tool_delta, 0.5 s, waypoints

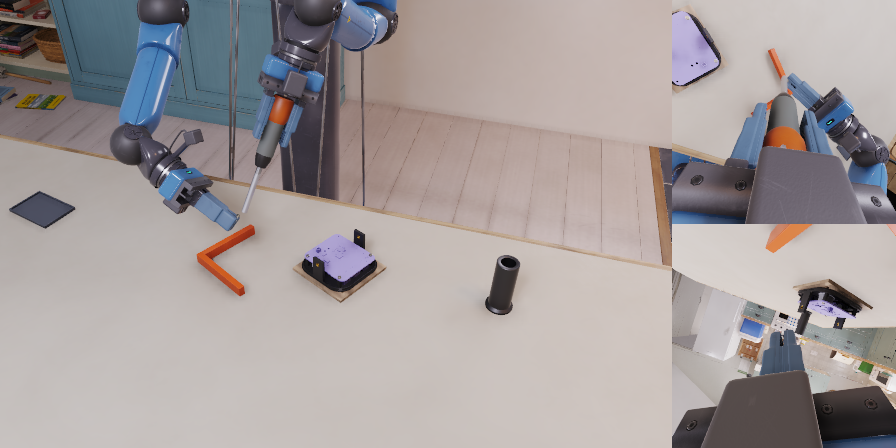R -189 687 871, 79 44 -43, 19 49 85, 2. L -108 541 920, -36 87 -35, -90 -42 -11, 37. Base. Camera 807, 0 62 78, 100 0 0

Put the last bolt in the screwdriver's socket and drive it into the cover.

R495497509502498507501 L500500499500500500490 B500500500
